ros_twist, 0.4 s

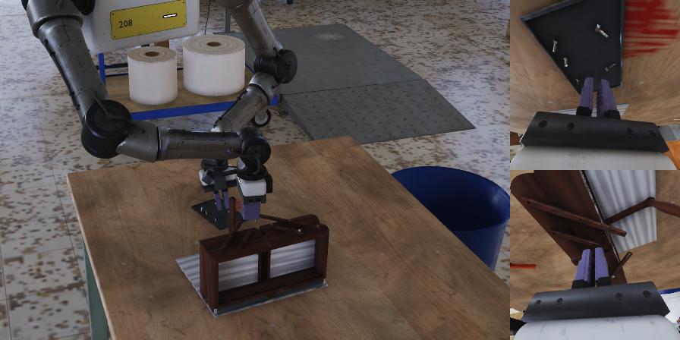R 472 44 215, 0 0 -100, -91 42 0, 6. L 154 174 45, 24 4 -97, 39 91 14, 10. Base. Camera 1778 -906 1174, -71 52 -46, 58 81 2

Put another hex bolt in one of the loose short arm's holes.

right_twist: {linear: {x: 0.000, y: 0.000, z: 0.000}, angular: {x: 0.00, y: 0.00, z: 0.00}}
right_gripper: {position: 0.000}
left_twist: {linear: {x: -0.050, y: 0.043, z: -0.003}, angular: {x: -0.24, y: 0.25, z: 1.21}}
left_gripper: {position: 0.010}
cmd_vel: {linear: {x: 0.000, y: 0.000}, angular: {z: 0.000}}
